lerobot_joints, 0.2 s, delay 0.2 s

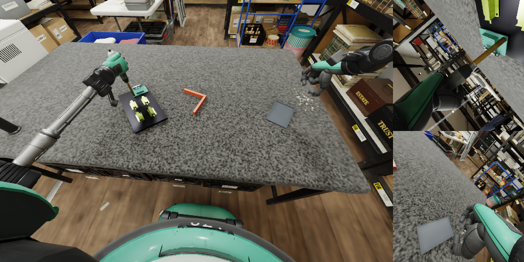R joints 60 65 -46 93 68 -63 12, 588 -355 163, 0 0 -100, 98 17 0, 17, tips 17 25 107, 17 69 108, 7 44 74, -10 40 66, -22 39 60. L joints 30 49 -22 89 -11 -26 -29, 683 445 184, 69 72 -7, -71 70 10, 0, tips 34 -64 103, 20 -40 65, 6 -38 65, -10 -35 61, -22 -33 58. Torso joints 231. Base. Camera 135 7 509, 55 7 -83, 10 -99 -2
{"right_j1.pos": 60.1, "right_j2.pos": 65.0, "right_j3.pos": -46.5, "right_j4.pos": 93.0, "right_j5.pos": 67.6, "right_j6.pos": -62.6, "right_j7.pos": 12.3, "right_grip.pos": 18, "right_thumb_x.pos": 16.7, "right_thumb_y.pos": 24.6, "right_thumb_z.pos": 106.9, "right_index_x.pos": 16.9, "right_index_y.pos": 69.4, "right_index_z.pos": 107.7, "right_middle_x.pos": 6.6, "right_middle_y.pos": 43.6, "right_middle_z.pos": 74.1, "right_ring_x.pos": -9.7, "right_ring_y.pos": 40.2, "right_ring_z.pos": 65.9, "right_little_x.pos": -21.5, "right_little_y.pos": 39.4, "right_little_z.pos": 59.5, "left_j1.pos": 30.3, "left_j2.pos": 48.6, "left_j3.pos": -21.6, "left_j4.pos": 89.4, "left_j5.pos": -10.5, "left_j6.pos": -25.7, "left_j7.pos": -29.4, "left_grip.pos": 0, "left_thumb_x.pos": 34.4, "left_thumb_y.pos": -64.4, "left_thumb_z.pos": 102.6, "left_index_x.pos": 20.2, "left_index_y.pos": -39.8, "left_index_z.pos": 65.4, "left_middle_x.pos": 5.9, "left_middle_y.pos": -38.4, "left_middle_z.pos": 65.4, "left_ring_x.pos": -9.6, "left_ring_y.pos": -34.8, "left_ring_z.pos": 61.0, "left_little_x.pos": -22.4, "left_little_y.pos": -33.0, "left_little_z.pos": 57.8, "t1.pos": 230.7, "forward.pos": 0.0, "left.pos": 0.0, "turn_left.pos": 0.0}

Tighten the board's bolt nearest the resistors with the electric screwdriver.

{"right_j1.pos": 60.2, "right_j2.pos": 64.8, "right_j3.pos": -46.5, "right_j4.pos": 92.9, "right_j5.pos": 67.5, "right_j6.pos": -62.7, "right_j7.pos": 12.3, "right_grip.pos": 18, "right_thumb_x.pos": 16.7, "right_thumb_y.pos": 24.5, "right_thumb_z.pos": 106.9, "right_index_x.pos": 16.6, "right_index_y.pos": 69.5, "right_index_z.pos": 107.6, "right_middle_x.pos": 6.5, "right_middle_y.pos": 43.6, "right_middle_z.pos": 74.2, "right_ring_x.pos": -9.7, "right_ring_y.pos": 40.3, "right_ring_z.pos": 65.6, "right_little_x.pos": -21.4, "right_little_y.pos": 39.4, "right_little_z.pos": 59.6, "left_j1.pos": 29.7, "left_j2.pos": 47.8, "left_j3.pos": -21.2, "left_j4.pos": 88.5, "left_j5.pos": -12.3, "left_j6.pos": -24.5, "left_j7.pos": -29.2, "left_grip.pos": 0, "left_thumb_x.pos": 34.0, "left_thumb_y.pos": -65.3, "left_thumb_z.pos": 102.0, "left_index_x.pos": 21.1, "left_index_y.pos": -47.9, "left_index_z.pos": 57.6, "left_middle_x.pos": 6.2, "left_middle_y.pos": -45.6, "left_middle_z.pos": 58.6, "left_ring_x.pos": -10.2, "left_ring_y.pos": -41.9, "left_ring_z.pos": 55.0, "left_little_x.pos": -23.1, "left_little_y.pos": -41.4, "left_little_z.pos": 47.3, "t1.pos": 230.5, "forward.pos": 0.0, "left.pos": 0.1, "turn_left.pos": 0.0}
